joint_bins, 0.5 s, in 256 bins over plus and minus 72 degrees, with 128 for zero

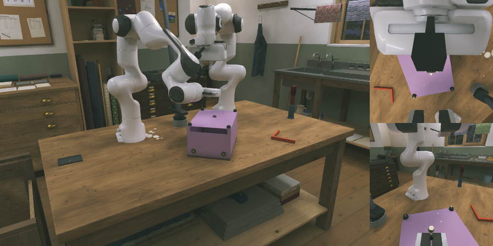R joints 21 6 -12 131 70 100 -140, 439 -93 323, -50 86 -13, 86 50 -1, 2. L joints 43 2 7 101 0 77 -10, 430 -78 436, 0 0 -100, -86 -50 0, 17. Camera 1519 -845 592, -82 48 -32, 51 86 -3

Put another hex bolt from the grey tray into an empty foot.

128 128 129 129 129 128 127 9 128 128 128 128 128 128 128 54
